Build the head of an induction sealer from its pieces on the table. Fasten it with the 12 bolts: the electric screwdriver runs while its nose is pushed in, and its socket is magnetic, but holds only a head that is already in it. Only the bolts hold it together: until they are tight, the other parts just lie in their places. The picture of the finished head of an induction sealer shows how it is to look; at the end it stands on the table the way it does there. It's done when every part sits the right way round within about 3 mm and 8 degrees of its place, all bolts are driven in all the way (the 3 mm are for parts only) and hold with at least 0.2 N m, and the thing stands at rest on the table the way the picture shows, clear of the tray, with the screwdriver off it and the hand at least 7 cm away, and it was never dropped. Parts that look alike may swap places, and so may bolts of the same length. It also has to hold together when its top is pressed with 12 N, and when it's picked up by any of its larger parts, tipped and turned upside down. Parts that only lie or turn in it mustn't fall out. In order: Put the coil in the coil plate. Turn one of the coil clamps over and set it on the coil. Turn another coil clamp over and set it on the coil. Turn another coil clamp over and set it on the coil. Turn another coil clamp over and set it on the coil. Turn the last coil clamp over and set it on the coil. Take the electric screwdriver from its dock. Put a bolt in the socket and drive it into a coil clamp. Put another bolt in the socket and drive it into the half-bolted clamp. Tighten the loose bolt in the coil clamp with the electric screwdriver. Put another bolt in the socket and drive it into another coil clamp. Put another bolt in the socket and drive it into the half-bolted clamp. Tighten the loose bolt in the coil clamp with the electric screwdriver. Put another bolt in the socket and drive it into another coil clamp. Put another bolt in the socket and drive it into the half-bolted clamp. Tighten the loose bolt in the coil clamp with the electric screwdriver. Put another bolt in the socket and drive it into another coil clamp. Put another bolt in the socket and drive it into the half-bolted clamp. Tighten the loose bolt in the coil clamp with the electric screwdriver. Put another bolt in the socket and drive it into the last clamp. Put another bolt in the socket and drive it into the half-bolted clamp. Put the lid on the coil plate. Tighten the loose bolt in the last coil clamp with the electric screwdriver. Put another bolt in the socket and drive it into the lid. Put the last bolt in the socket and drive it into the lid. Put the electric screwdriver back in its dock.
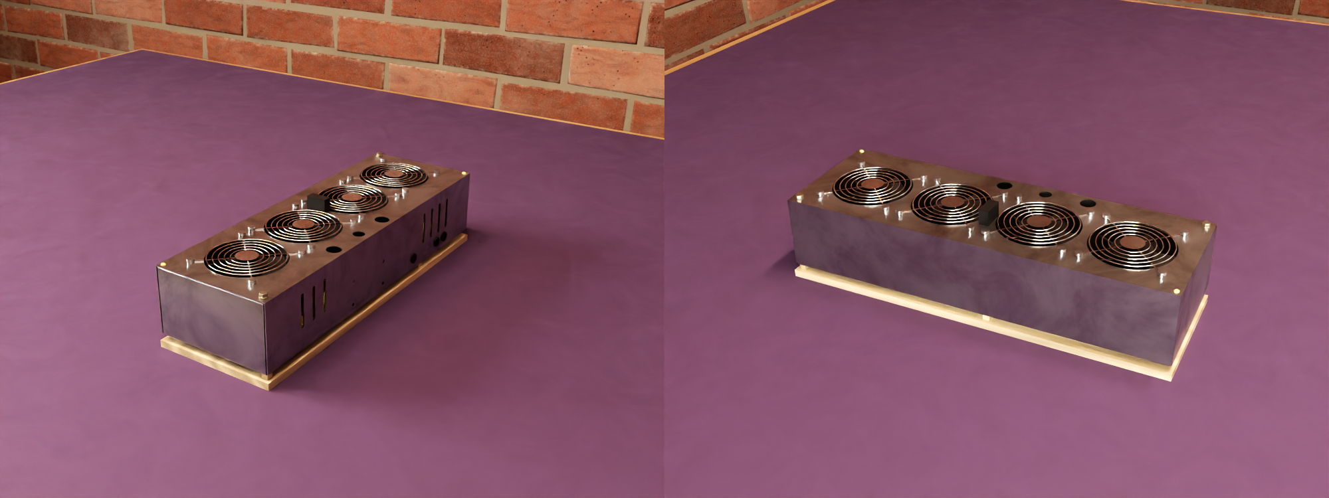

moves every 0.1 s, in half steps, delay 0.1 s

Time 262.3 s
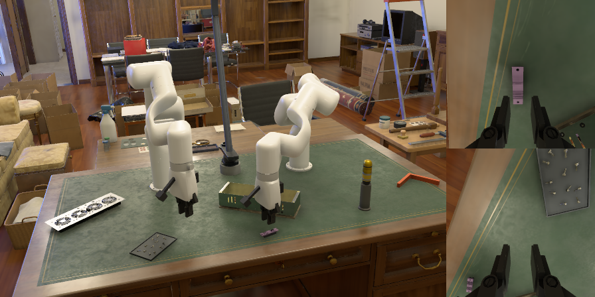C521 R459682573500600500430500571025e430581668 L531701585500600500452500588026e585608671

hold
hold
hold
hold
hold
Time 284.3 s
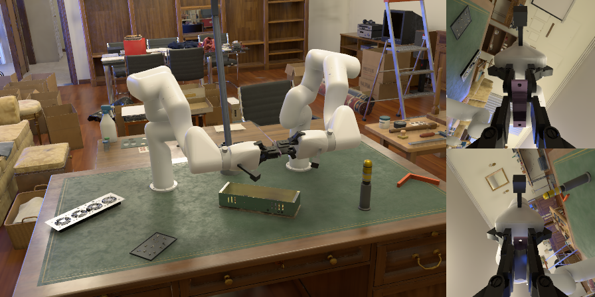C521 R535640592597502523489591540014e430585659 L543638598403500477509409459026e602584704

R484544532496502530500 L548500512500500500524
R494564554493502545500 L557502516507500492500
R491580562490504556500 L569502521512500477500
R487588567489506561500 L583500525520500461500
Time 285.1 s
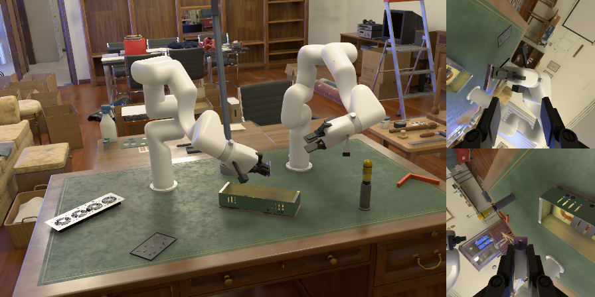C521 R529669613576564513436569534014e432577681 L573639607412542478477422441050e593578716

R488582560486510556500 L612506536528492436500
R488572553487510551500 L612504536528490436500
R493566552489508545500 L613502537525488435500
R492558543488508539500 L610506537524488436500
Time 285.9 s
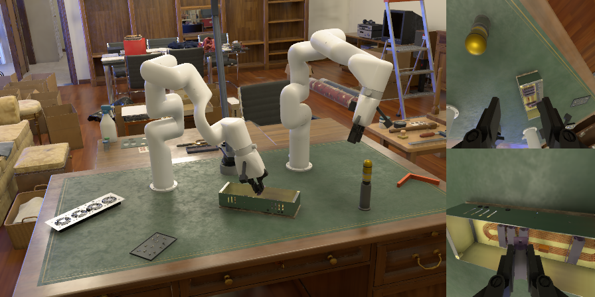C521 R525696633526596494410526536014e439579680 L618644622479598495448484416050e586576722

R498536513497502511500 L553564516508494466500
R498522505 L525558509505496481500
L508546502
L500526500500500496500
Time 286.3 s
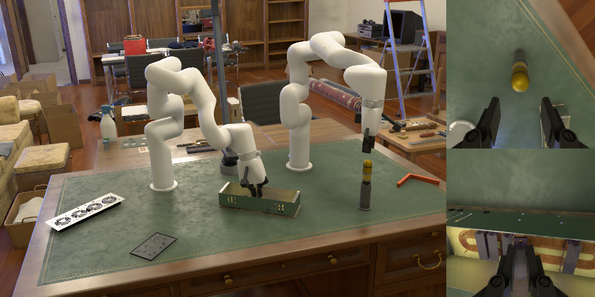C521 R524703636519598492409520537014e442580677 L628655626499600500451500413050e586576722

hold
hold
hold
R500500500
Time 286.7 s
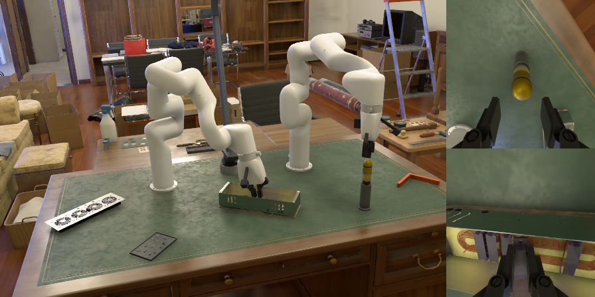C521 R524703636519598492409520537014e442580677 L628657626501600500451500413050e586576722

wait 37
R501508497498500497500
R503518496496502493500
R501524497496502493500
R502518499
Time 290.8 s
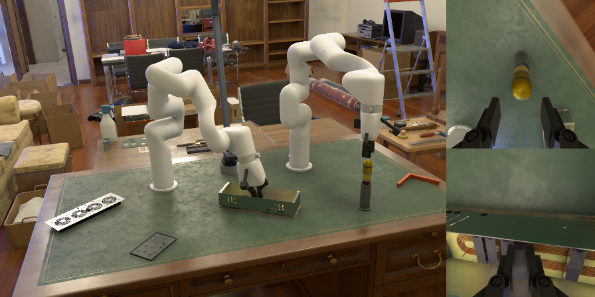C521 R524706635522597490410524537014e443581676 L628657626501600500451500413050e586576722

R502512499498500497500
R499510503
hold
hold
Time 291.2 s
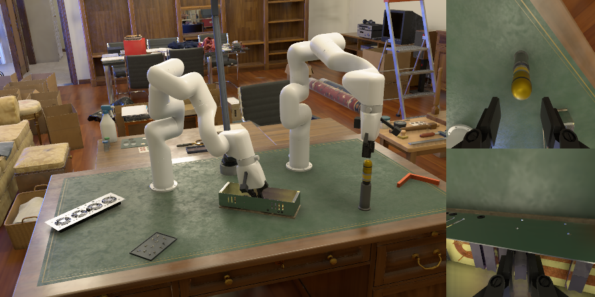C521 R525707635524597490411526537014e444581675 L628657626501600500451500413050e586576722

R499502503
hold
R502502503
hold
R504500503
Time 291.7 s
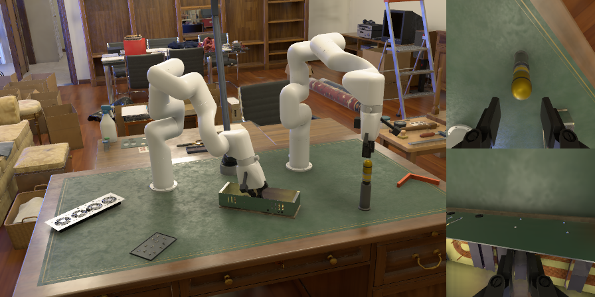C521 R525708636523597490411525537014e444582675 L628657626501600500451500413050e586576722

R502500503
R501502502
R499502498
hold
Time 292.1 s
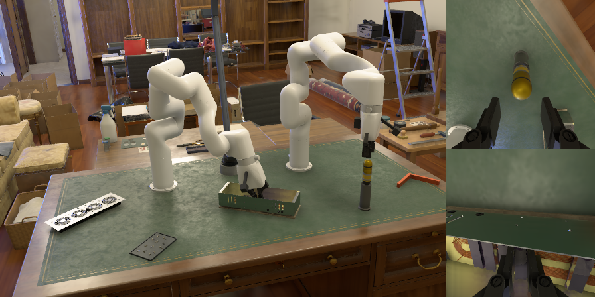C521 R525708636523597490411526537014e444582675 L628657626501600500451500413050e586576722

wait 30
R498502497
R497502495
hold
R496502497500500500515
R496502497498500501505
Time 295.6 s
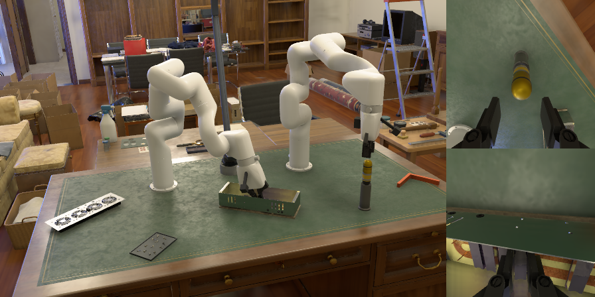C521 R525708635524597490411526537014e444582675 L628657626501600500451500413050e586576722

hold
hold
hold
hold
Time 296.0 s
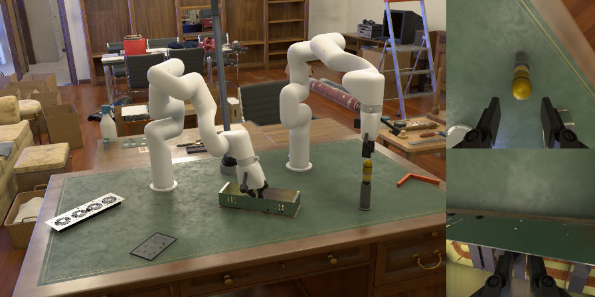C521 R525708635523597489411526537020e444582675 L628657626501600500451500413050e586576722

hold
R502498499
R505494497
hold
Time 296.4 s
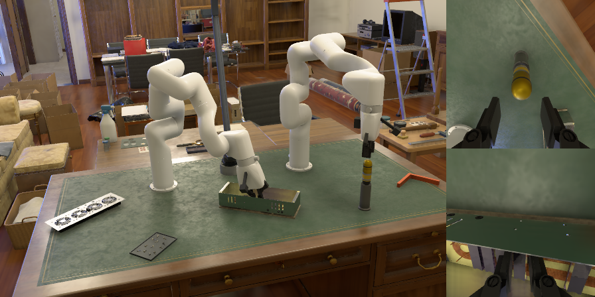C521 R525708635523597489410525537020e444582675 L628657626501600500451500413050e586576722

R505494497
R502498499
hold
hold
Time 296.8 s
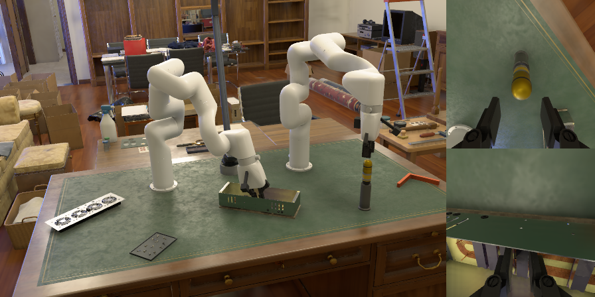C521 R525707635523597489410525537020e444582675 L628657626501600500451500413050e586576722

hold
hold
hold
hold
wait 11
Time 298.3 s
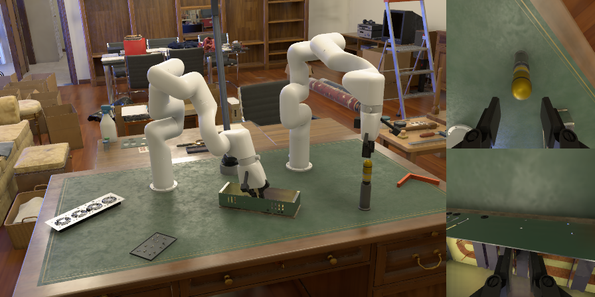C521 R525707635523597489411525537020e444582675 L628657626501600500451500413050e586576722

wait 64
R498488501 L502512499
R497472502 L503530496
R498450501 L503552496
R497438502 L501560497
R484438493503510501500 L502564499
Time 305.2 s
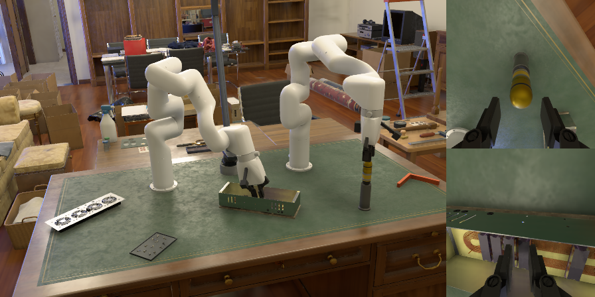C521 R525700635523597489411526537020e439579680 L629664625500600500450500413050e589577720

R462454478507522501489 L501564502
R434476459512536500500 L501554502
R415490447513548499500 L498538501
R408496442513556499500 L499518498
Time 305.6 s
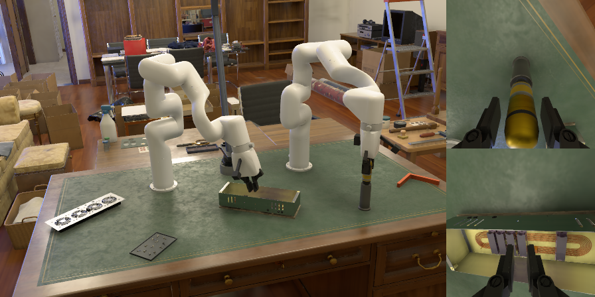C521 R516692629522597490419524553007e432577687 L629676625500600500451500413050e592578717

R403498438513558499500 L499510498500500500460
R407498440512556500500 L500502500500500500460
R404502439512556500500 L500500500500500500460
R401502439512558500500
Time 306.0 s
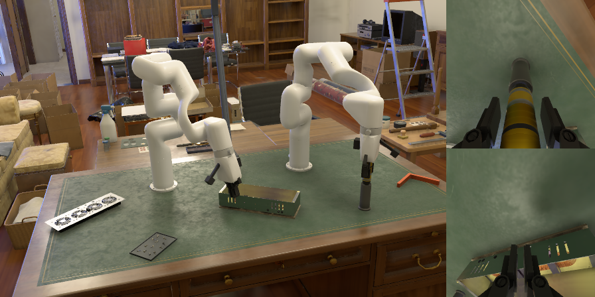C521 R497691617518598491447518583007e428576689 L629678625500600500450500413050e592578717

R400500437512558500500
R404500439512556500500
R402500440510558501500 L500500500500500500460
R401502443510556501500 L500500500500500500461
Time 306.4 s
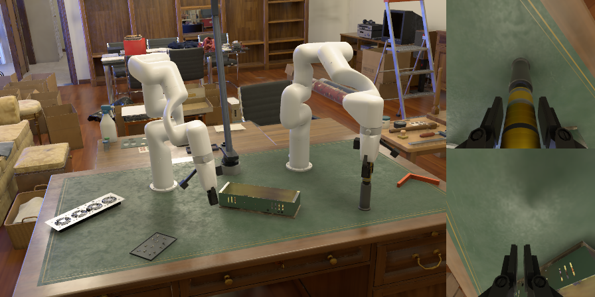C521 R476692604515599492485510598007e427576687 L629678625500600500450500413034e592578717

R400500441508556502500
R395502440508558502500
R402500445507556501500
R401506443507556501500
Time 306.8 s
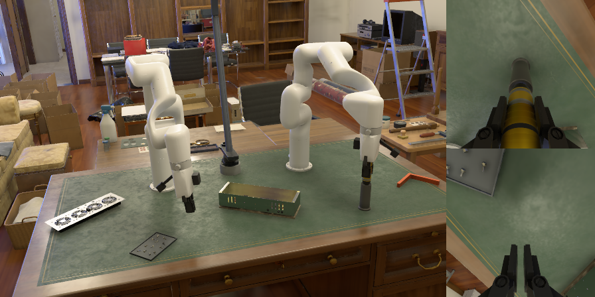C521 R456692592511599493525504597007e425577682 L629678625500600500450500413033e592578717

R410514445507552501500
R432534460505540502500
R461550476503524501500
R488552491501510502500
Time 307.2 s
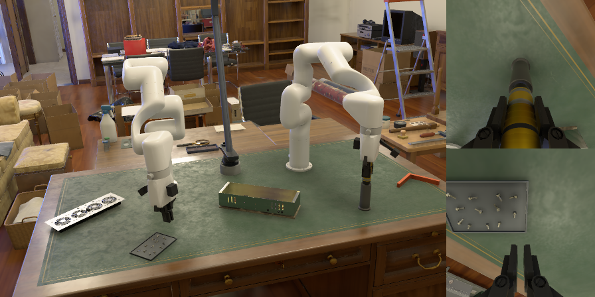C521 R439696582509599494555500583007e425579672 L629678625500600500450500413033e592578717

R494542497
R502522499
hold
hold
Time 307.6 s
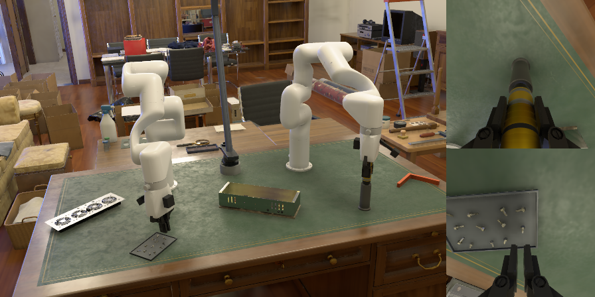C521 R438704582508600494558500582007e426580668 L629678625500600500450500413033e592578717

hold
hold
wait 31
R500504500 L500494500
R500514500500502500500 L500480500
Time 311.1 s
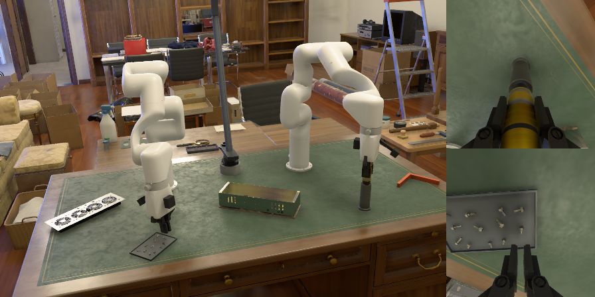C521 R438704582508599494557500582007e426580668 L629678625500600500450500413033e592578717

R500526500500504500500 L500458500
R500532500 L499430498
R500530500500502500500 L499412498
R500522500 L499406498
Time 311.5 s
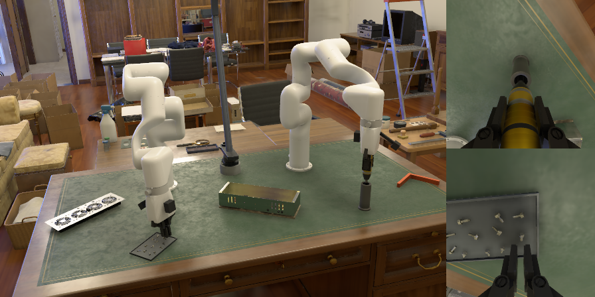C521 R439710582508600494559500581007e427582664 L628666625501600500450500413033e588577720

R499514498 L501410497
R501508497 L503416496
R502508499 L494428497500502500500
L469448494500508500500
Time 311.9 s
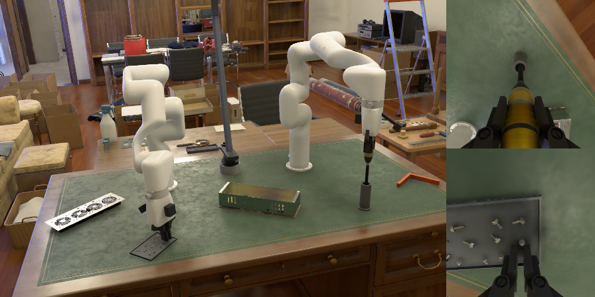C521 R439712581508599494559500581007e427583662 L628650625500600500450500413033e586576722

R503504501 L438464487500516500500
L408482483500522500500
R500504500 L394492484500524500500
L389498482500526500500
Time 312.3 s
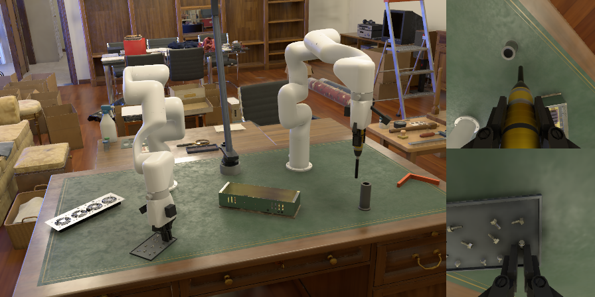C521 R439712581508599494559500581007e427583662 L612645622501600500439500421033e582576724

L388498480500526500500
L390496479501526502500
L390496479501526502500
L392498480500526500500
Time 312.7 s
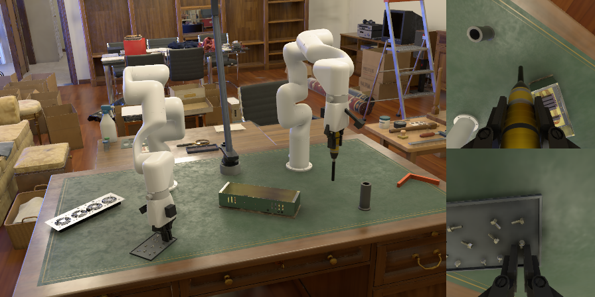C521 R439712581508600494559500581007e427583662 L590644618500600500426500433033e580576724

L385500480500526500500
L387498479500526500500
L390500479500526500500
L389500482500526500500
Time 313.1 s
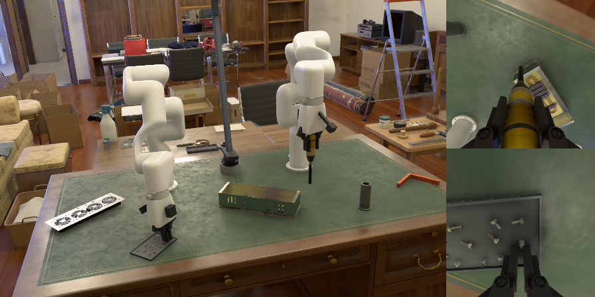C521 R439712581508600494559500581007e427583662 L567645613500600500414500448033e581577719

L386496481498526501500e519510452
L387496479498526501500
L388498476499526503500
L388502476501526502500
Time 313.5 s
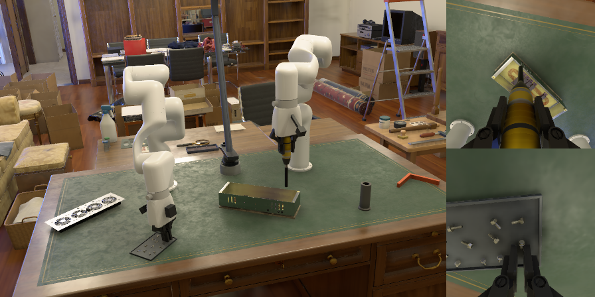C521 R439712581508600494559500581007e427583662 L544644609500600499406500465033e585580708

L389506478500526500500
L391510478500524500500
L397516480500524500500
L418530484500518500500
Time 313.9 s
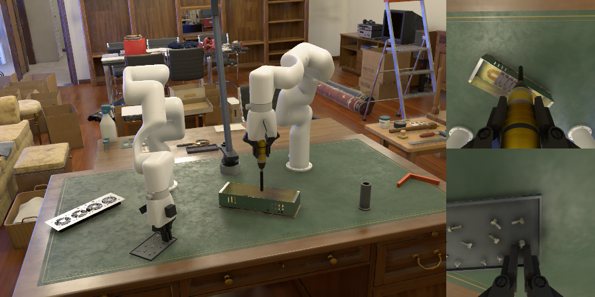C521 R439712581508600494559500581007e427583662 L522647604500600501402500482033e582588692

L439534489498514501500
L466530496498508501500
R500502500 L486522499
L499512498
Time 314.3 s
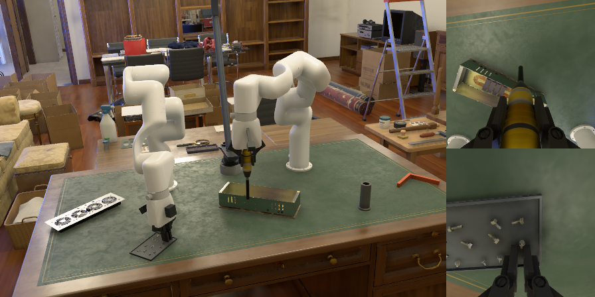C521 R439712581508600494559500581007e427583662 L513653603500600500401500488033e579592687

hold
L502498499
hold
hold
hold
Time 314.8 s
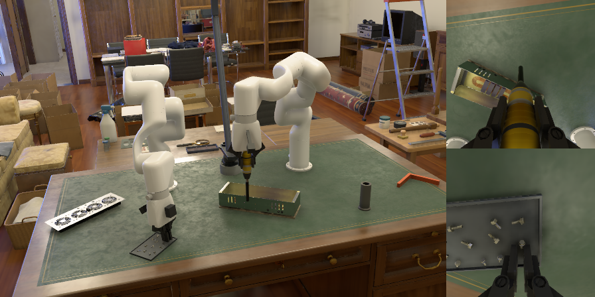C521 R439712581508600494559500581007e427583662 L513654603500600500401500488033e579592687

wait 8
R500502500499500498493
hold
hold
hold
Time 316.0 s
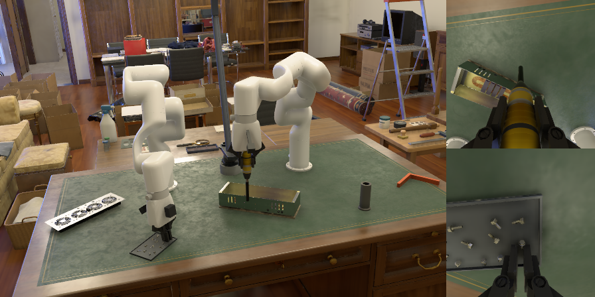C521 R439712581509599494559500581002e427583662 L513654603500600500401500488033e579592687

hold
hold
hold
hold
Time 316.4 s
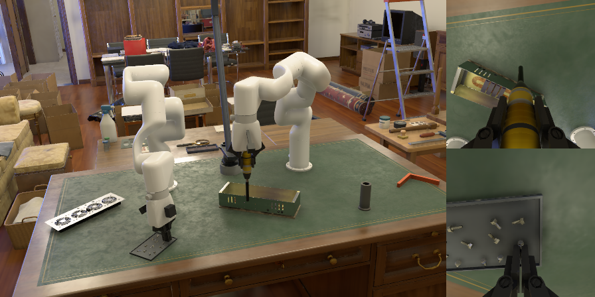C521 R439712581509599494559500581002e427583662 L513654603500600500401500488033e579592687

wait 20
R501500502
R501488502500498500500
R506470503502492499500
R517454502502472495500
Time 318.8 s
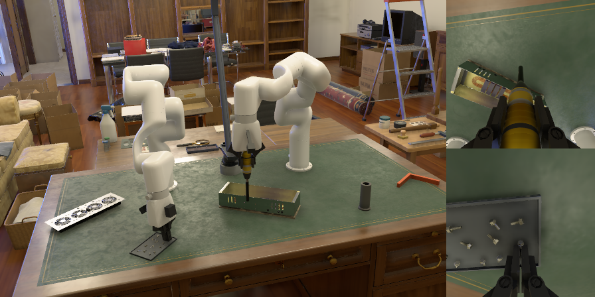C521 R439711582509599494558500581001e427582664 L513654603500600500401500488033e579592687

R529450507501446490500
R538462511501428486500
R544472509499420482500
R545490511497418479500
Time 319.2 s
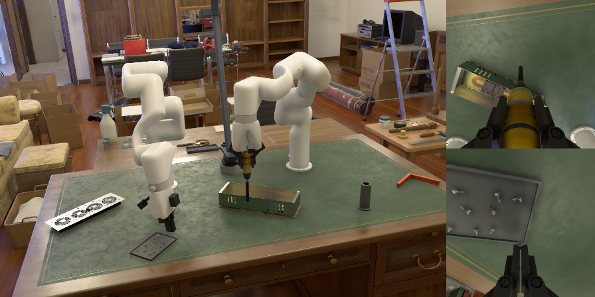C521 R445702583517599499523497597001e425580668 L513654603500600500401500488033e579592687

R544496509495418475500
R543500510492420474500
R544498509489418472500
R546498508483420470500
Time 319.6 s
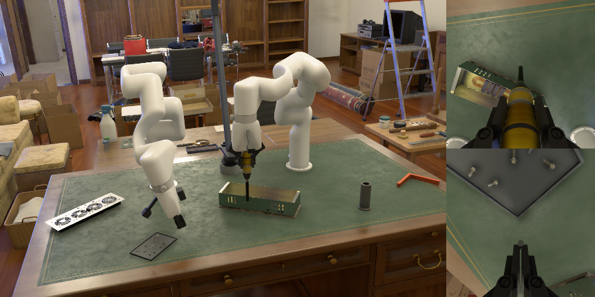C521 R454701586531595509465502594001e424582664 L513654603500600500401500488033e579591687

R547500510482422469500
R546500513480426468500
R545498511479426466500
R545498511474426462500
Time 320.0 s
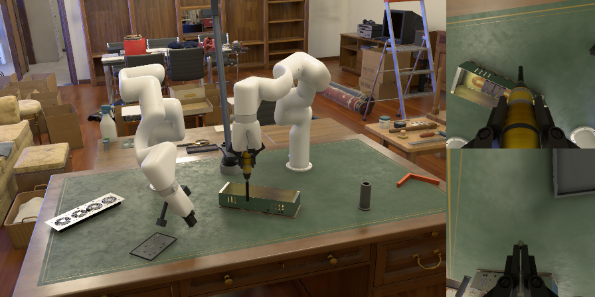C521 R464701588543588518424525560001e422584660 L513654603500600500401500488033e579591687

R543498510473428460500
R544500512470432459500e477516472
R545500511468434459500
R544498512465436458500
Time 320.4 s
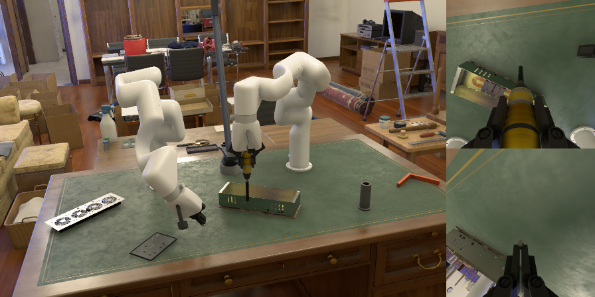C521 R473701591555579526417555511001e419587655 L513654603500600500401500488033e579591687

R544496512463436454500
R543496510460440454500
R544498512460442454500
R543498510456444451500
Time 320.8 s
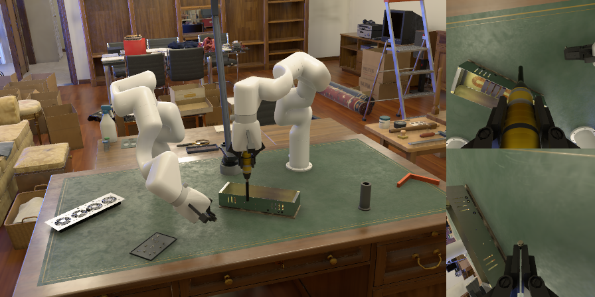C521 R482701593565568533444573461001e414591649 L513654603500600500401500488033e579591687

R544500512454446448500
R542500513454450448500
R543500510451452445500
R544498509449456446500
